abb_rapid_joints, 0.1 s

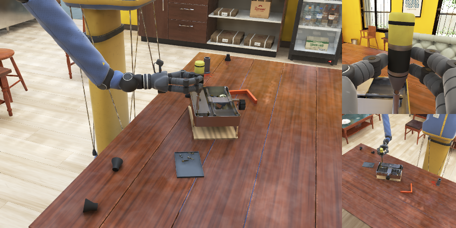R joints -4 80 -66 110 60 15 151, 556 -491 254, 91 40 2, 40 -91 0, 31, tips 0 -27 176, 15 26 178, -15 26 178. Torso joints 912. Base. Camera 869 -1639 757, -30 82 -48, 94 35 1
MoveAbsJ [-4.0,79.9,-65.7,109.7,60.1,15.3,150.5], vmax, fine, tool0;
g_MoveTo 30.8;
Set_thumb [0.0,-27.4,176.2];
Set_index [15.2,26.0,177.6];
Set_middle [-15.2,26.0,177.6];
Set_torso [912.2];
Set_base [0.0,0.0,0.0];

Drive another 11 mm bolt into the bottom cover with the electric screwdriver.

MoveAbsJ [-4.0,79.8,-65.7,109.5,60.1,15.4,150.6], vmax, fine, tool0;
g_MoveTo 15.8;
Set_thumb [0.0,-6.7,168.4];
Set_index [15.2,9.8,171.7];
Set_middle [-15.2,11.1,172.9];
